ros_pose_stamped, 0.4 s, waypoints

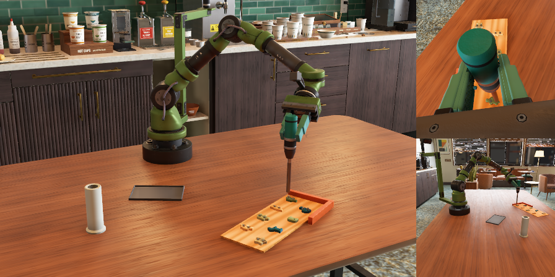R 458 -252 194, -14 -83 -54, -99 17 0, 32. Camera 664 -1599 605, -29 91 -30, 95 31 0
pose: {position: {x: 0.4577, y: -0.2520, z: 0.1940}, orientation: {x: 0.566, y: -0.670, z: 0.311, w: 0.366}}
gripper: {position: 0.0324}

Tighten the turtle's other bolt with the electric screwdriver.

pose: {position: {x: 0.4584, y: -0.2524, z: 0.1905}, orientation: {x: 0.566, y: -0.670, z: 0.311, w: 0.366}}
gripper: {position: 0.0000}
